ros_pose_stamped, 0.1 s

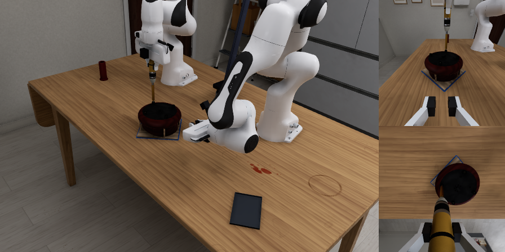R 414 -63 279, 3 0 -100, 0 100 0, 29. L 439 248 144, 0 -98 -19, -100 0 0, 18. Camera 1236 1090 859, -57 -63 -53, -75 66 3
right_pose: {position: {x: 0.4145, y: -0.0628, z: 0.2787}, orientation: {x: 0.000, y: 1.000, z: 0.000, w: 0.016}}
right_gripper: {position: 0.0292}
left_pose: {position: {x: 0.4389, y: 0.2479, z: 0.1443}, orientation: {x: 0.545, y: -0.546, z: 0.450, w: 0.449}}
left_gripper: {position: 0.0180}

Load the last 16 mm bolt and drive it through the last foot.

right_pose: {position: {x: 0.4144, y: -0.0629, z: 0.2778}, orientation: {x: 0.000, y: 1.000, z: 0.000, w: 0.016}}
right_gripper: {position: 0.0002}
left_pose: {position: {x: 0.4389, y: 0.2477, z: 0.1443}, orientation: {x: 0.545, y: -0.546, z: 0.451, w: 0.450}}
